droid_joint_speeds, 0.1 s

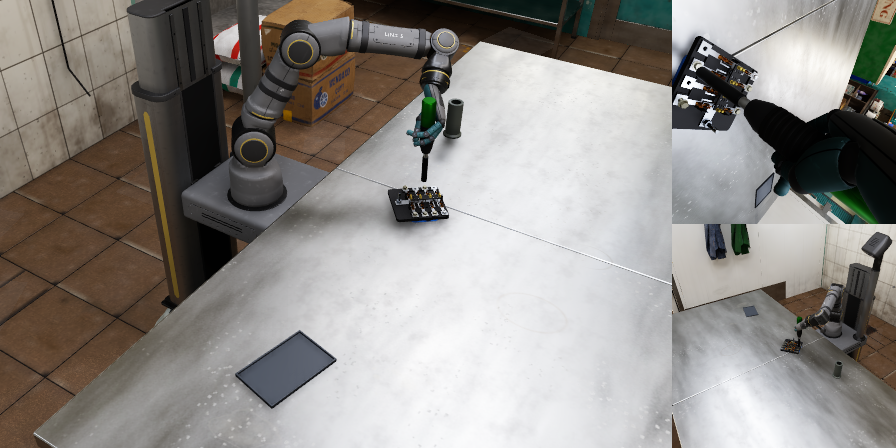R joints -38 19 -5 79 -49 99 22, 434 80 158, -41 -75 -53, 91 -28 -30, 0, tips 15 51 98, 19 56 103, 4 33 99. Torso joints 309. Base. Camera 994 -1151 949, -41 68 -61, 85 53 1

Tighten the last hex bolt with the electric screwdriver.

[0.13, -0.38, -0.09, 0.40, 0.21, -0.07, 0.22, 0.99, 0.000, 0.000, 0.000, 0.000, 0.000, 0.000, 0.000, 0.000, 0.000, 0.000, 0.000, 0.000, 0.00]
